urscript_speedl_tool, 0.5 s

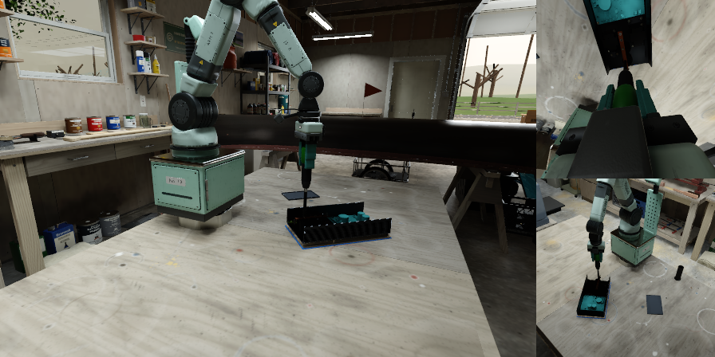R 118 184 862, 0 100 0, 25 0 -97, 37. Camera 418, 0 26 97, 100 -1 0

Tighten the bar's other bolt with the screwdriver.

speedl(in_tool([0.000, 0.000, 0.007, 0.00, 0.00, 0.00]), a=5)
rq_move(253)
